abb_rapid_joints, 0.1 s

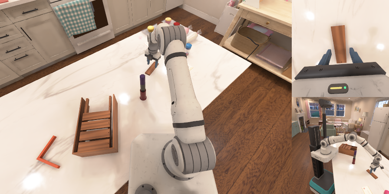R joints -9 62 65 0 53 41, 741 100 49, -1 -1 -100, -53 -84 1, 58. Torso joints 502. Base. Head 0 58. Camera -7 150 759, 53 0 -85, 0 -100 0
MoveAbsJ [-8.5,62.0,65.1,-0.5,52.9,41.1], vmax, fine, tool0;
g_MoveTo 58.2;
Set_torso [502.0];
Set_base [0.0,0.0,0.0];
Set_head [0.1,57.9];

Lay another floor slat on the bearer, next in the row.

MoveAbsJ [-8.3,62.4,65.2,0.1,52.1,40.3], vmax, fine, tool0;
